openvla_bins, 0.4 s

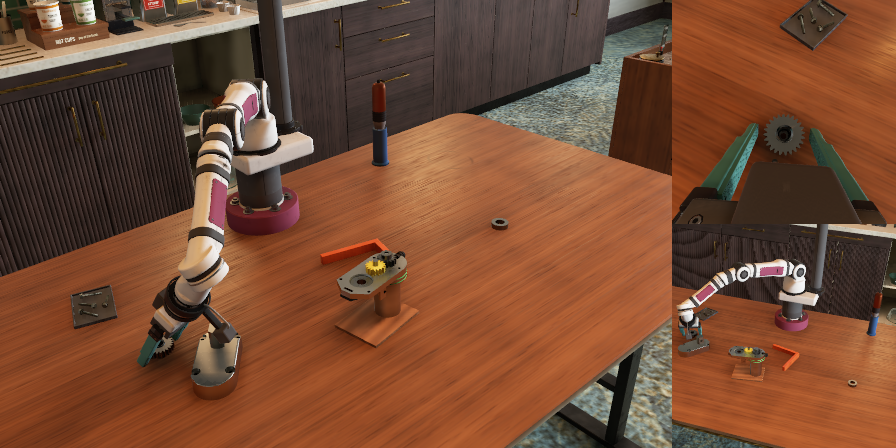R -300 208 1130, -44 59 68, 52 -45 73, 66. Camera 737, -5 -87 -49

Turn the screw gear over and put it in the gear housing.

128 128 128 128 128 128 81
